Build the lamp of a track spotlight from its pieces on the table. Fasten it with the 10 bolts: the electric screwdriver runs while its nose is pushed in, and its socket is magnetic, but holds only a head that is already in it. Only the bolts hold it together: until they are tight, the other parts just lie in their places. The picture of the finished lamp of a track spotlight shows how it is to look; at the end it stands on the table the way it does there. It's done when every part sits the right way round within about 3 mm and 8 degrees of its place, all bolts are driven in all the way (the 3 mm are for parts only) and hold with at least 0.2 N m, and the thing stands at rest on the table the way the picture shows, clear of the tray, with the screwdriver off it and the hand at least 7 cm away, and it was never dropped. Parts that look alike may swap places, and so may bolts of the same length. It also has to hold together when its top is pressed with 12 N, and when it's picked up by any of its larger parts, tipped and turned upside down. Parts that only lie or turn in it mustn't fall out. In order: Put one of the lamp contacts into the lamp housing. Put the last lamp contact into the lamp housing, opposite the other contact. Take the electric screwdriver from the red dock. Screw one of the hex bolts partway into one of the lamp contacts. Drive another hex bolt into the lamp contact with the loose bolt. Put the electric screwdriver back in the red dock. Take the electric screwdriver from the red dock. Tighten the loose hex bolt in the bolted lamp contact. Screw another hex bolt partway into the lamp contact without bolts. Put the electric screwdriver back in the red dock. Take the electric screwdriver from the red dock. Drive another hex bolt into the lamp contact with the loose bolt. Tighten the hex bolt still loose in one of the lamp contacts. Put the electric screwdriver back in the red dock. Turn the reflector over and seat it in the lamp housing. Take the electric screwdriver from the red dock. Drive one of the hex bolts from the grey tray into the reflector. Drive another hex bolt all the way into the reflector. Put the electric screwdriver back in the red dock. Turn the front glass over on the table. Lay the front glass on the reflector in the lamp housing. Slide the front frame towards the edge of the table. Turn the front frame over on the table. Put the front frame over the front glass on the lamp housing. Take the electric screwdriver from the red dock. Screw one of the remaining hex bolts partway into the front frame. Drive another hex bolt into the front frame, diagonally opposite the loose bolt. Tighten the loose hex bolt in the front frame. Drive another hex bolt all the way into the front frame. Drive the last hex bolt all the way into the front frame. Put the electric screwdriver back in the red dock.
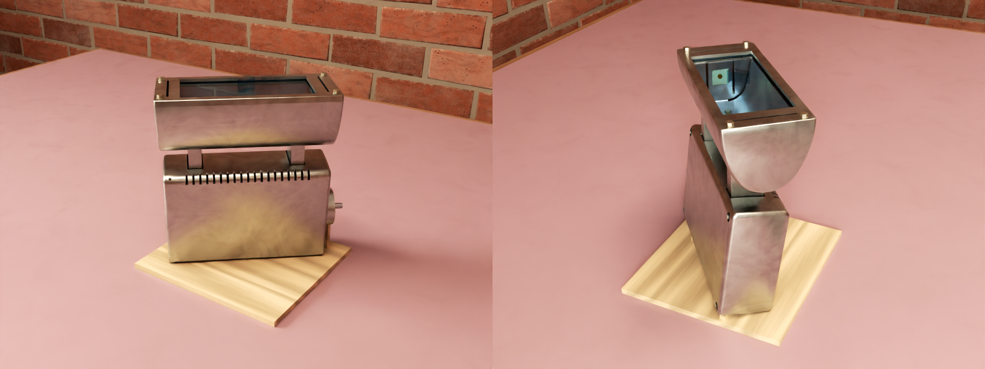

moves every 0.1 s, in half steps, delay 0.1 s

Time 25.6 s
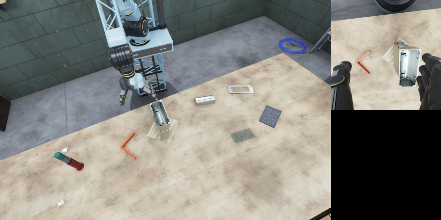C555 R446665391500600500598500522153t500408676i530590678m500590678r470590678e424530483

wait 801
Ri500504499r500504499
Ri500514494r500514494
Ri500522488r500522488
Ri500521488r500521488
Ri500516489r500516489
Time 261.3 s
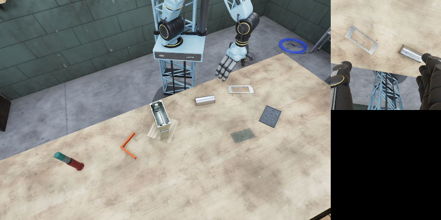C555 R586675440499600501415500447153t500408676i530589678m500590678r470590678e524525491

R478508433498464510500t500520507i500489504m500489504r500489504
R475508420500456511500t500519505m500490503
R469508411501452513500t500521504i500490503m500489503r500490503
R465508407500450514500t500510502i500496501m500495501r500496501
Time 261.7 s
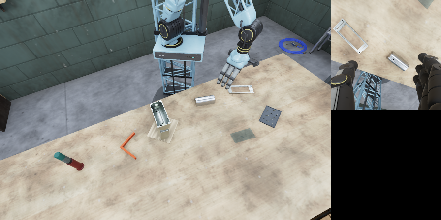C555 R581676425491600500435494424131t500426682i530580681m500580682r470580682e527528481

R459508407501450516500t500511501i500494501m500495501r500494501
R455508408502450517500t500502499i500498499m500498499r500498499
R452510408505452517500t500507499i500495500m500496500r500495500
R449508410506454519500t500502498i500498499m500498499r500498499
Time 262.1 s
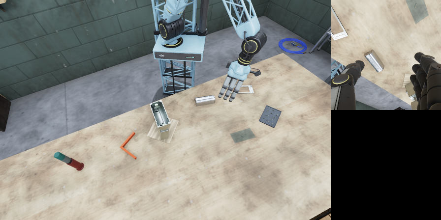C555 R572678404480598497469491405114t500436683i530574682m500574682r470574682e529534469

R446508413508454517500t500509498i500494499m500494499r500493499
R444508416509454519500t500503498r500496499
R441508419511454520500t500509497i500492499m500492499r500492499
R436508420513456520500t500504497i500495499m500495499r500495499
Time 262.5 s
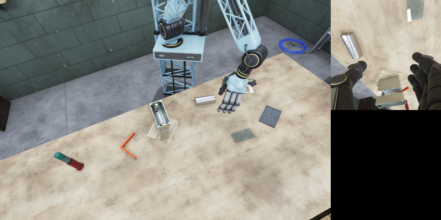C555 R559680385468595495504497400102t500443681i530567681m500567681r470567681e528540458

R433508423513458520500t500510497i500492499m500492499r500492499
R429506424516458520500t500505497m500494498r500494498
R428506428516460520500t500509497i500492498m500492498r500492498
R426508429519462520500t500503498i500494498m500494498r500494498
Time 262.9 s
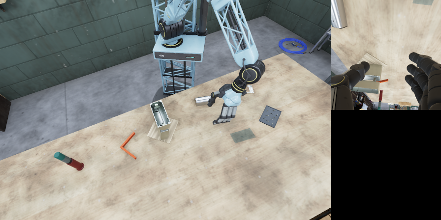C555 R544681368457590495535512407084t500451678i530559680m500558680r470558680e526547447

R423508432520462522500t500483499i500504499m500505499r500505499
R420510435520462522500t500486499i500503499m500502499r500503499
R417510440522462521500t500486499i500505499m500505499r500505499
R414510443525464521500t500499500i500497500m500497500r500497500
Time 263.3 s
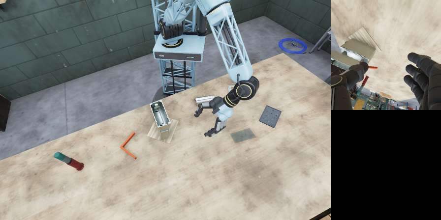C555 R527683354445583495556533424093t500442676i530559678m500558678r470559678e523555437

R416508445526466522500t500499500i500499500m500499500r500499500
R414508446528468521500t500503500i500496500m500496500r500496500
R413508447528468521500t500503500i500499500m500499500r500499500e475540458
R410508450529470519500t500510500i500496500m500496500r500496500
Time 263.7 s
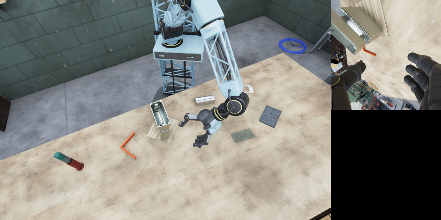C555 R508685342434575497566556450092t500441676i530557678m500556678r470557678e519564428

R407508456530470521500t500518499i500492500m500492500r500491500
R407508459532472520500t500518498i500491500m500491500r500491500
R405508460533472521500t500523496i500486499m500486499r500486499
R402508463533474521500t500495500i500498500m500498500r500498500
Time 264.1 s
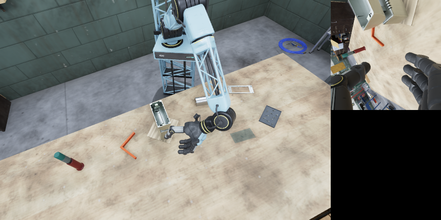C555 R488686332424566499564574480068t500457675i530549678m500549678r470549678e513572420

R403508470535476520500
R403506473536476518500t500488502i500502501m500502501r500502501
R399506474536478518500
R399508477536478518500t500500501i500497500m500497500r500498500
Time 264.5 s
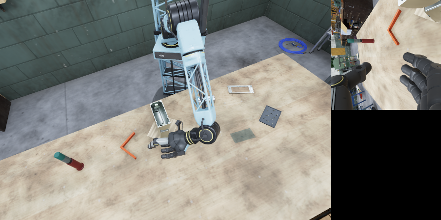C555 R466687325416554501554583513071t500452676i530547678m500547678r470547678e507581414

R399508477536480518500t500501500m500498500e467540476
R400508478539480518500t500503500i500497500m500497500r500497500
R399510485539482518500t500504500i500498500r500498500
R399508488539484518500t500508499i500496500m500496500r500496500
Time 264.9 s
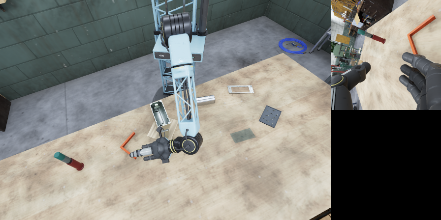C555 R444689320409542503539580545068t500453676i530544678m500544678r470544678e500590409

R400508489540484517500t500513498i500494499m500494499r500493499
R398510491540484517500t500499500i500499500m500499500r500499500
R397510495540486517500i500502500m500502500e461538484
R395508499540488517500i500503500m500503500
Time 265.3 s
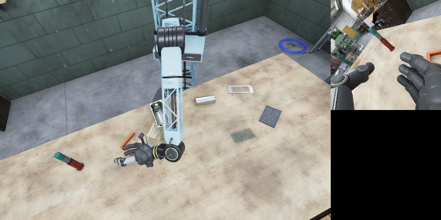C555 R421691318405530504523566571057t500460675i530540678m500540678r470540678e493599405

R395508502541490514500
R397506503541490514500
R398508505542490516500
R396508509540492517500e461542493
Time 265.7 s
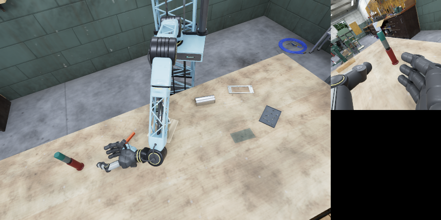C555 R398692318402518505512542590064t500455676i530543678m500543678r470542678e485608402

R399508509539492516500
R401508511538494514500t500501500i500499500m500499500
R406510511534496513500
R416514510525496509500r500499500
